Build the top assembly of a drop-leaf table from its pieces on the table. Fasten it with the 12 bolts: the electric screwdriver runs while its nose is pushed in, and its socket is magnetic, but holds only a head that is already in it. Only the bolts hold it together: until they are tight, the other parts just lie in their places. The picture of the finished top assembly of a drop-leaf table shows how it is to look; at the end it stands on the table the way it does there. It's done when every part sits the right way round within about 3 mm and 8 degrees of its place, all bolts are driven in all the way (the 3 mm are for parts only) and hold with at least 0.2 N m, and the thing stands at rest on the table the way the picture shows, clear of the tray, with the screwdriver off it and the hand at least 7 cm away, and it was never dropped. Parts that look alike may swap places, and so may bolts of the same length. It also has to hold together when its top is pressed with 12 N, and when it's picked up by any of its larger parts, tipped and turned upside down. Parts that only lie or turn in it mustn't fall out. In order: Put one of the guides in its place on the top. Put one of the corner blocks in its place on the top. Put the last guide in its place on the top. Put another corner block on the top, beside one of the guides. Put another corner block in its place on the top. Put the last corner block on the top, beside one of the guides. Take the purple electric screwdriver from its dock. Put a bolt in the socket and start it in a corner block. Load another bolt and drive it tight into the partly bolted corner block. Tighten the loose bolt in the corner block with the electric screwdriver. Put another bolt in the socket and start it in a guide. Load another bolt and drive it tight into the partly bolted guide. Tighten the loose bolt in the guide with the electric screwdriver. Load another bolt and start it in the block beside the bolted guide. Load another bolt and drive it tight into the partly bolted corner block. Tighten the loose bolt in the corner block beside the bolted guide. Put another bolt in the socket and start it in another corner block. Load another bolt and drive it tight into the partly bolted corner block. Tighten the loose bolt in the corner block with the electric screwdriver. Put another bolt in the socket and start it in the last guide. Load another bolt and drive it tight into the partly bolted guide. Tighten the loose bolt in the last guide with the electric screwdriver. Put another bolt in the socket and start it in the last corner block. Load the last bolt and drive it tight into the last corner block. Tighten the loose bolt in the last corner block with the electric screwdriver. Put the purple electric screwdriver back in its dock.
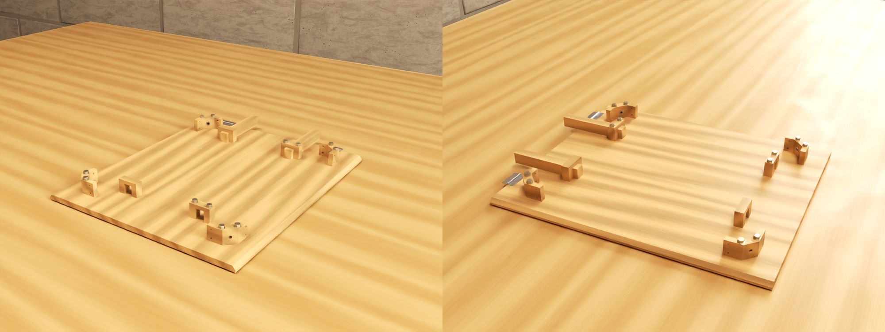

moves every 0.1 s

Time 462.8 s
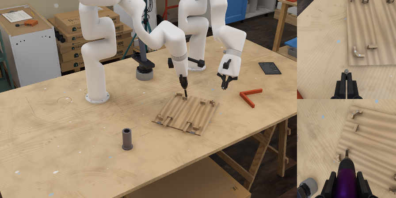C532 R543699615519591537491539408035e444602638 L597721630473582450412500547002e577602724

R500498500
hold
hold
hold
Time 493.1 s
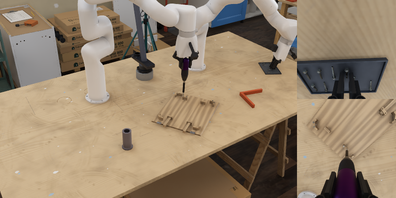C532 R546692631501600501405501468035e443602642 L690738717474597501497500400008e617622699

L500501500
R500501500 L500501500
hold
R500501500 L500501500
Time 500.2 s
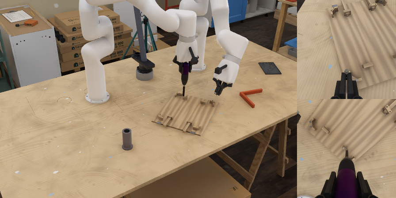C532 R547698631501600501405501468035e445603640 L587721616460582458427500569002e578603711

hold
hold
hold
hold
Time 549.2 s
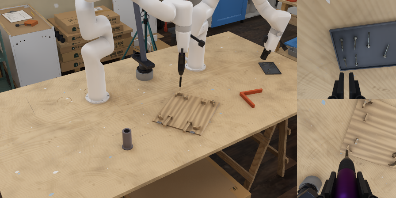C532 R543689642500600501488501401035e439602646 L679730733474597502489499401008e608611713

hold
hold
hold
hold
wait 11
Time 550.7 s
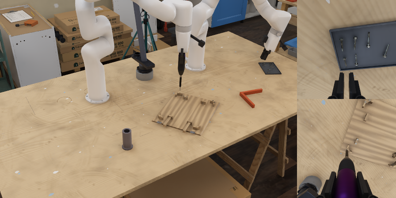C532 R543689642500600501488501401035e439602646 L679730733474597502489499401008e608611713

hold
hold
hold
hold
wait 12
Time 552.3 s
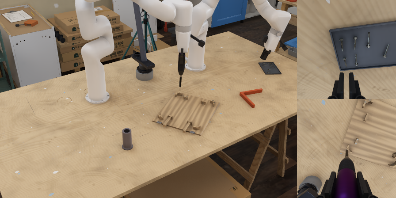C532 R543689642500600501488501401035e439602646 L679730733474597502489499401008e608611713

hold
hold
hold
hold
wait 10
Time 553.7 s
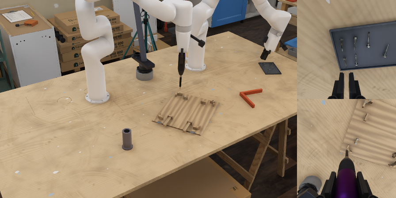C532 R543689642500600501488501401035e439602646 L679730733474597502489499401008e608611713

hold
hold
hold
hold
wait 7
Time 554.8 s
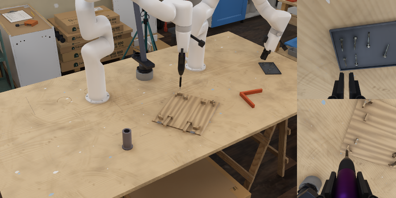C532 R543689642500600501488501401035e439602646 L679730733474597502489499401008e608611713

hold
hold
hold
hold
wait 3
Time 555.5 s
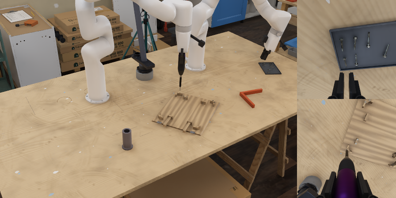C532 R543689642500600501488501401035e439602646 L679730733474597502489499401008e608611713

hold
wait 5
R500500499 L500504500500498500500
R499501498 L499509501500494500500
R499502497 L498513501500492500500
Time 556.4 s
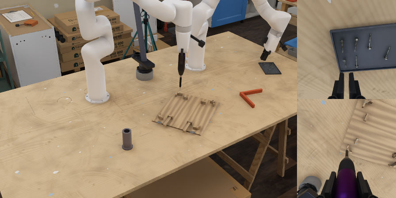C532 R543690642500600501488501401035e439602646 L679732733474597501493499400008e609612712

R500502498 L499513501500492500500
R500502499 L500512500500494500500
R500502500 L500508501
R500501501 L500504501
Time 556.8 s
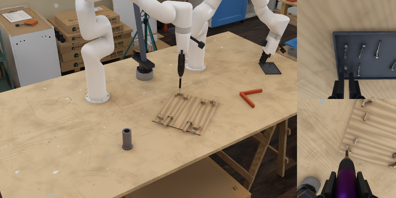C532 R543691641500600501488501401035e439602646 L679736734474597499501499400008e612614711

L500503500
R500501501
L500501500
R500501500 L500501500
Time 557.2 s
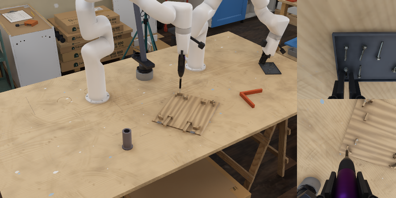C532 R543692642500600501488501401035e440602646 L679737734474597499501499400008e612614711

L500502500
R500500500
R501500500 L500502501
R500501501
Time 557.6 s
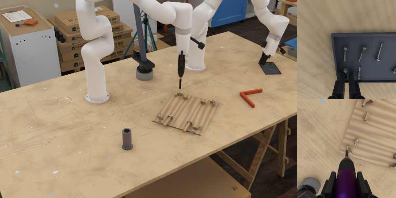C532 R543692642500600501488501401035e440602645 L679738733474597499501499400007e613614711

R500501501
R500501501
L500501500
hold
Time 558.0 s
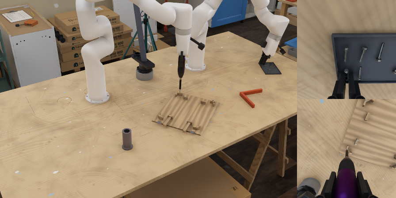C532 R543693642500600501488501401035e440602645 L679738733474597499501499400007e613614711

L499502501
hold
hold
hold
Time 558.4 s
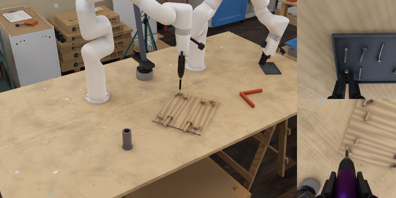C532 R543693642500600501488501401035e440602645 L679738734474597499501499400007e613614711

hold
hold
hold
hold
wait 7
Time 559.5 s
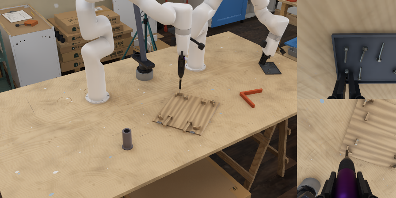C532 R543693642500600501488501401035e440602645 L679738734474597499501499400007e613614711

hold
R500500500
R500502500
R499505500
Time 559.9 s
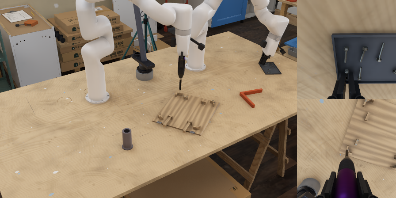C532 R543694642500600501488501401035e440602645 L679738734474597499501499400007e613614711

R499506501
R499504501
R500502500
R500501500
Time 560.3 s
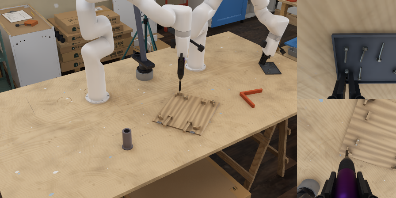C532 R543696642500600501488501401035e440602645 L679738734474597499501499400007e613614711

R500501500
hold
R501500500
R500502500
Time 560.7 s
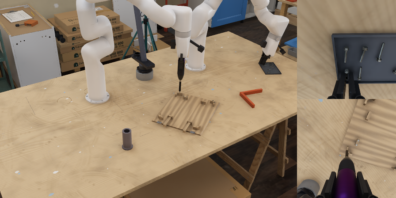C532 R543696642500600501488501401035e441602645 L679738734474597499501499400007e613614711

R500503499
R499503500
R498505500
R498505500
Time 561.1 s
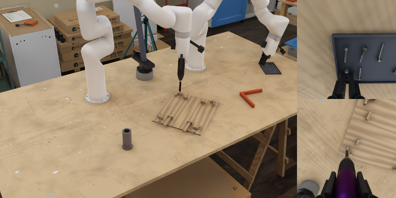C532 R543697642501600501488501401035e441602645 L679738734474597499501499400007e613614711

R498505500
hold
hold
R499504500
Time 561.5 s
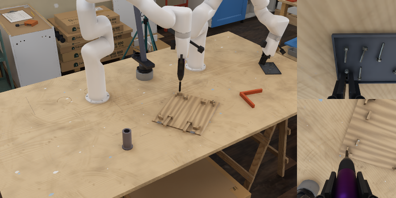C532 R543697642500600501488501401035e441602645 L679738734474597499501499400007e613614711

hold
hold
hold
hold
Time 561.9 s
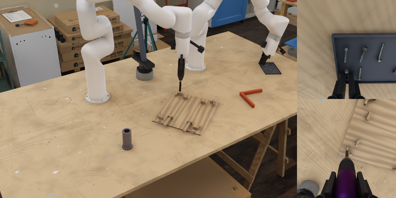C532 R543697642500600501488501401035e441602644 L679738734474597499501499400007e613614711

hold
R498504500
R498504500
R498504499
